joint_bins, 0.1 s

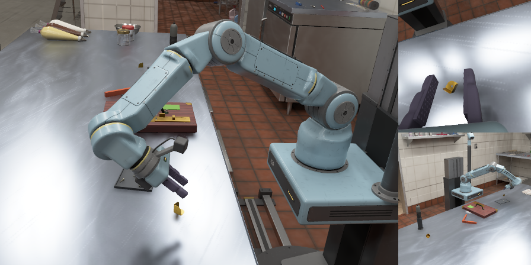R joints -13 58 22 70 -29 116 -4, 498 279 87, -76 8 -65, 10 100 0, 38. Torso joints 432. Base. Camera 582 1025 586, -14 -89 -43, -99 12 7

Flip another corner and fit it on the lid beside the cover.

128 134 129 124 117 136 116 135 128 128 128 128
